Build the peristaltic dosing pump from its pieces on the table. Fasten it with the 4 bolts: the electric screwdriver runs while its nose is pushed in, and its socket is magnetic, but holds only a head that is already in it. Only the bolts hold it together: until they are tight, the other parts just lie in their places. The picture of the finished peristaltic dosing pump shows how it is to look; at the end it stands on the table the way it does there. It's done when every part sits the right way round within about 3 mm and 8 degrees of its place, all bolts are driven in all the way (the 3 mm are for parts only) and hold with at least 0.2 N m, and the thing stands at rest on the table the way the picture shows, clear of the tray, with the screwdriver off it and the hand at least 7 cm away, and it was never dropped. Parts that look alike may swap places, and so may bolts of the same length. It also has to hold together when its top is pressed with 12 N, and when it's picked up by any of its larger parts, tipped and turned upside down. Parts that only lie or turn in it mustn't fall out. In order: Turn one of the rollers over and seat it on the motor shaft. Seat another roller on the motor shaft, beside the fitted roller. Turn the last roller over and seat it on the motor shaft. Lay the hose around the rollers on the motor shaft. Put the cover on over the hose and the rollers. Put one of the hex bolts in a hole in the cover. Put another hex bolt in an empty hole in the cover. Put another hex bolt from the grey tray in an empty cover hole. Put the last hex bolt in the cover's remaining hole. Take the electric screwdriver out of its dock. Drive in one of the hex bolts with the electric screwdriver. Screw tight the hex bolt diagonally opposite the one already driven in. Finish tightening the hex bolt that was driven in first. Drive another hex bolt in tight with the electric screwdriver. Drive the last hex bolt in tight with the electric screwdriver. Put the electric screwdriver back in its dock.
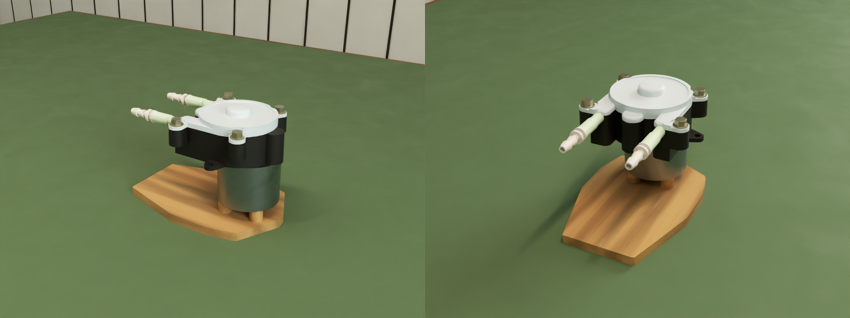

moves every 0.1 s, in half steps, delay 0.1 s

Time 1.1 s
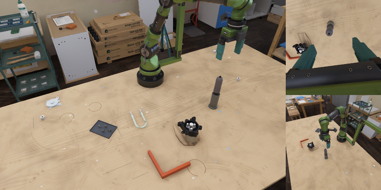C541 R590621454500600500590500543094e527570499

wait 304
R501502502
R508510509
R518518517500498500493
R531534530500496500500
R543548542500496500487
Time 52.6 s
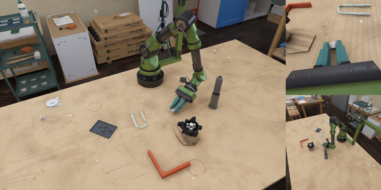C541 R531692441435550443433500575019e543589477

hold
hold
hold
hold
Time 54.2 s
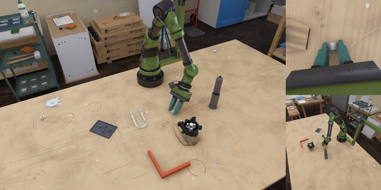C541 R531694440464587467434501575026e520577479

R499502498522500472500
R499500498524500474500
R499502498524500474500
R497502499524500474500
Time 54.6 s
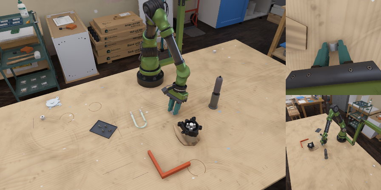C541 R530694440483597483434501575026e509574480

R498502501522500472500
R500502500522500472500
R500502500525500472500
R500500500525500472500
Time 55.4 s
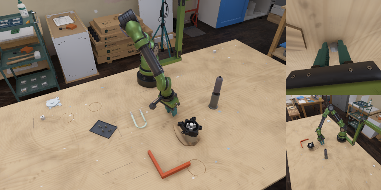C541 R530694439525595519434502576026e482583471

R497500499518500477500
R499500498514500484500e484520486
R500500500508500490500
R500500500504500495500
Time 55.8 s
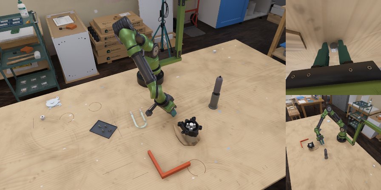C541 R530694439538587530435502576026e476589467

hold
hold
R500500500500500500486
hold
hold
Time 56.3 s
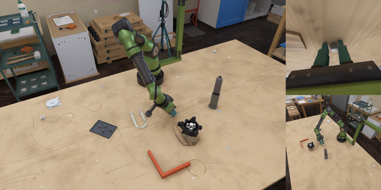C541 R530694439539586531435502576026e475590467

hold
hold
hold
hold
R500500500500500500490
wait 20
R500496500496500505500e518486506
R500492500492500510500
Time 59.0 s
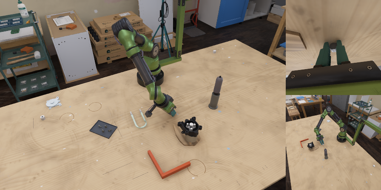C541 R530694439539587531435502576019e475590467

R500490500486500516500e546462521
R501490502482500521500
R501492502480500524500
R500496500478500528500
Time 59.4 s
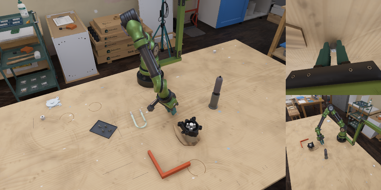C541 R530692439527594520435502576019e484583471

R500498500478500528500
R500498500478500528500
R500496500476500526500
R500496500476500526500
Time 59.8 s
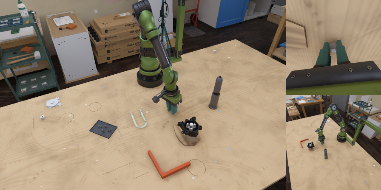C541 R530692440507600504434502575019e497576478

R500498500478500528500
R501498502478500528500
R501498502476500526500
R501498502476500526500
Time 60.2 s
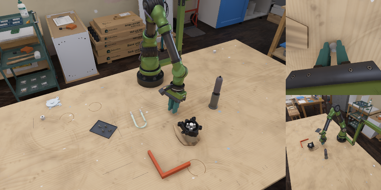C541 R530691440486598486434501575019e509572484

R500498500476500529500
R500498500476500529500
R501500502476500526500
R501500502476500526500
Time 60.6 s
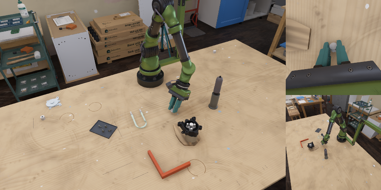C541 R530691440466589469433501574019e519573486

R500502500476500526500
R499502498476500526500
R502500499475500528500
R502500499476500529500
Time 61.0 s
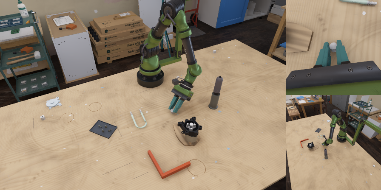C541 R530691440450573454433500574019e531577484

R502504499478500525500
R503506501480500522500
R501508502485500517500
R499508503491500513514
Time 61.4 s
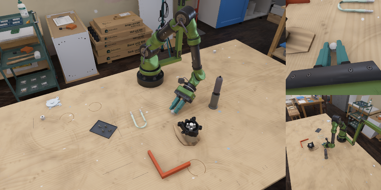C541 R531692440438555444433500574019e544586482

R500506500
R500504500498500501500
R500504500500500500500
hold
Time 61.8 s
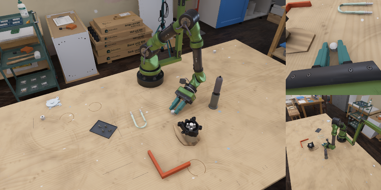C541 R531693440436550442433500574031e549589482

hold
R500500500502500499500
R498492501504500495500
R498486501507500493500
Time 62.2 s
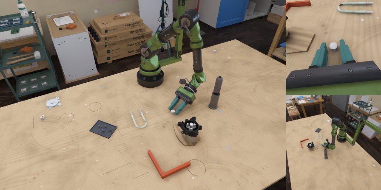C541 R531693440436551443433500574033e549589482

R497488499512500485504
R498492497518502479503
R498494497522502475500
R498496497524502471504
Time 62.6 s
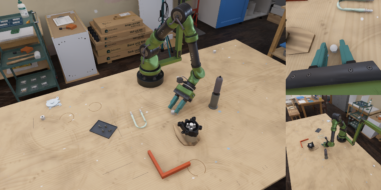C541 R530690440443564449434500575036e540583483

R496498498524502471500
R496496498525500472500
R497496499524500474500
R497496499522502475500
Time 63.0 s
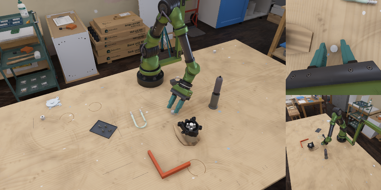C541 R530690439458583463434500575037e526575485

R499498498517502482500
R499498498511502488500
R500498500506500494505
hold
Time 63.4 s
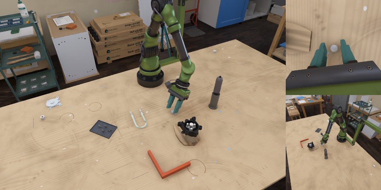C541 R529689439469591474435500576037e518572486

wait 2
R500502500500500500505
R500502500500500500505
R500500500500500500505
R500500500500500500497
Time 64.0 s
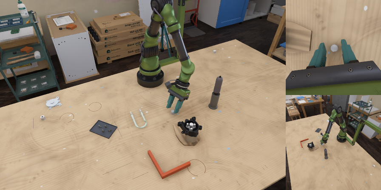C541 R529689439469591474435500576042e518572486

hold
hold
hold
hold
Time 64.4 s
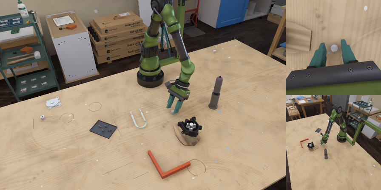C541 R529689439469591474435500576039e518572487

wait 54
R498502501500500500496
R497510499500502500500
R499516498500502500494
R500516500
R501510502
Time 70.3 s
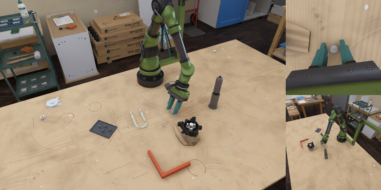C541 R529692439469591474436500577033e519573485

R501506502
R500502500
hold
R500500500500500500479
hold
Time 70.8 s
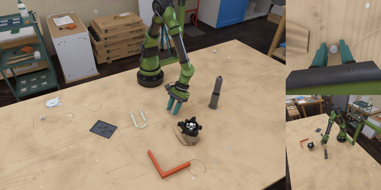C541 R529693439469591474436500577033e519574484

hold
hold
hold
hold
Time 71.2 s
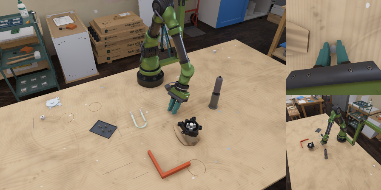C541 R529693439469591474436500577019e519574484

hold
hold
R500500500500500500490
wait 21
R501492497
R501478497
R504460491500496500500
R509440480502490499500
R510432475502488499500
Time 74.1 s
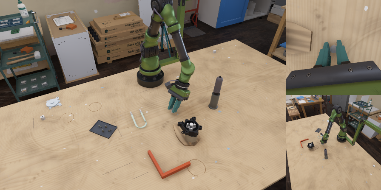C541 R530688438469591473435500576019e517572487

R509440473502488499500
R507454477502490499500
R504468481500492500500
R507468477500488500500
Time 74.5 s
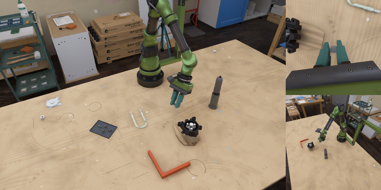C541 R531675433473592472428500570019e513569494

R512458467502484499500
R518452449501476497500
R520460433499470498500
R522472425500466500500
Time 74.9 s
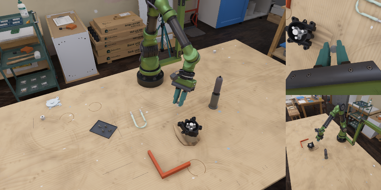C541 R534666425477592470420500560019e511568495

R525486423500466500500
R524496426497466499500
R525500427497464499500
R525504430496466500500
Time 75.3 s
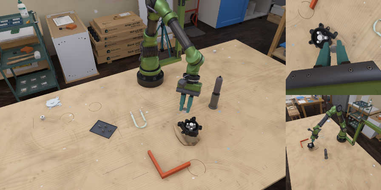C541 R539662409486592465407500538019e512571487

R521510435496470500500
R516514450496478500500
R511518472498486501500
R505516490500492500500
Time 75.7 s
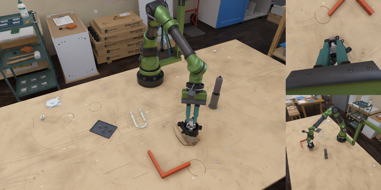C541 R544664395494592460401500517019e512576477

hold
R500502500
hold
hold
hold
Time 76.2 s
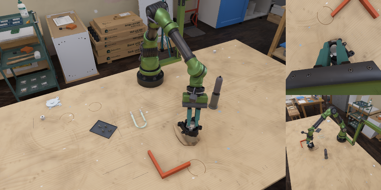C541 R545666394495592460401500513019e512577475

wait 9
R499502498
R501506497
R501508497
R499510498
R498510501
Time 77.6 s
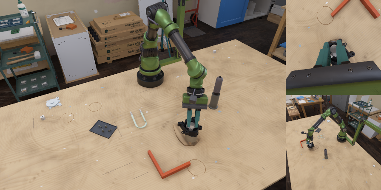C541 R545668393495592460401500513019e512578474

R498510501
R501510502
R501512502
R500512500
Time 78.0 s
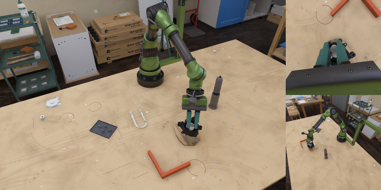C541 R545670393495592460401500513019e512578474

R500510500
R500510500
R500510500
R500510500
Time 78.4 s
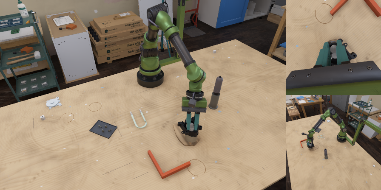C541 R545672393495592460401500513019e513579473

R500508500
R500506500
hold
hold
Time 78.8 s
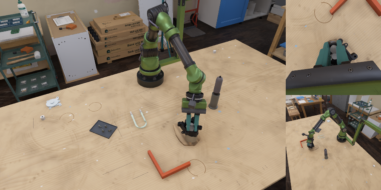C541 R545674393495592460401500513019e513580472

hold
hold
R500500500500500500515
R500500500500500500505
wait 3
R500490500
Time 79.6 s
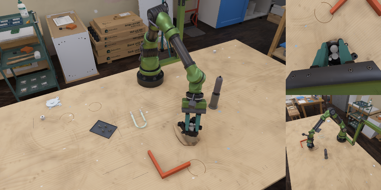C541 R545674393495592460401500513032e513579472

R500472500
R500462500
R498466501
R500478500
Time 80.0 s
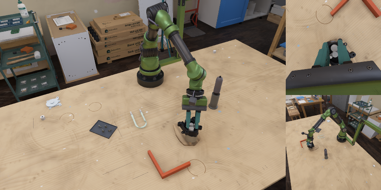C541 R545669393495592460401500513024e512578474

hold
hold
hold
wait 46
R500492504500502500500
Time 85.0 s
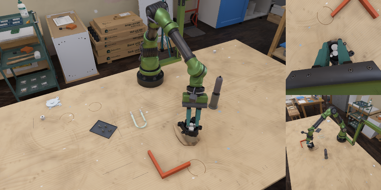C541 R545666393495592460401500513024e512577475

R501482513502504499504
R506480536502510496500
R510482565504516495507
R511486574506518494500
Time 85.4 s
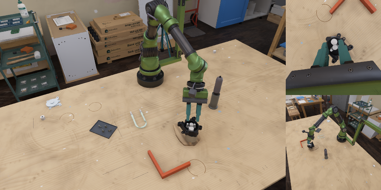C541 R545663399495592461402502519031e512575479

R507492564506516494500
R505498553504514495500
R507498545504512495506
R510498557506516494500
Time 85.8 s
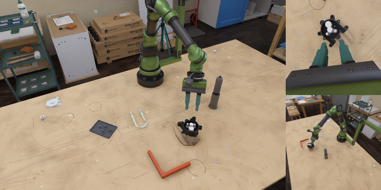C541 R547661413494594465405505530037e511571488

R516498582507522493503
R520498596507526493500
R524498598507530493503
R528498598509532492500
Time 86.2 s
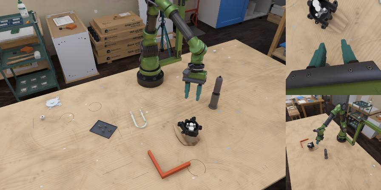C541 R550661431494595471412508546043e511567498

R534496599512534493500
R537494597510536494500
R542496594510536494500
R542500587510534494500
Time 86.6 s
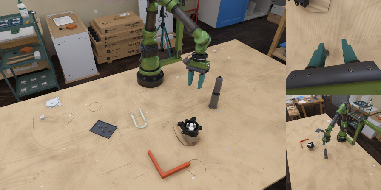C541 R558660452492597479428509568043e511566507

R540500576508532495506
R533498560508526497500
R525498541506518499500
R524500535505516497500
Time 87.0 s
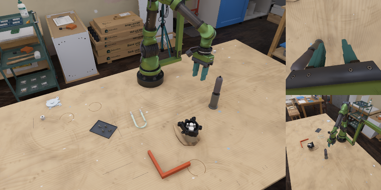C541 R566659467491599486444507583047e511566509

R528502541505520497496
R534502554508526497500
R541500569509532499500
R543498580509536499507
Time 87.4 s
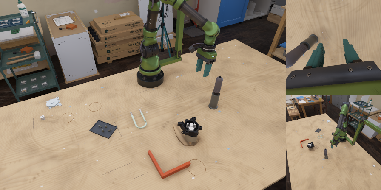C541 R572660478491599493460503592049e513566508

R541498581509536499500
R539498582509536499500
R535498582510536501500
R532500581508536502500
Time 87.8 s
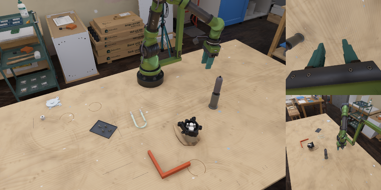C541 R581659496490600501487497599046e518567506

R532500581508538502500
R525500574508534502500
R518502562507526503500
R514502548507520503500
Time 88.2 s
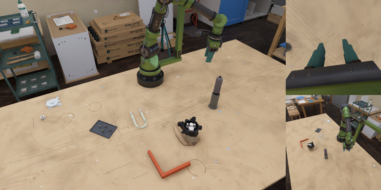C541 R587659513490599509513492599046e523568505

R512502538506516501500
R513504544504518502500
R520506563505524504500
R530508578508530505500
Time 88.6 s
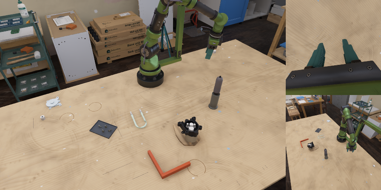C541 R590660523489598514527489596046e527569505

R538512587509534506500
R543518591507536507500e563528496
R547524591507534507500
R550528587510532508500
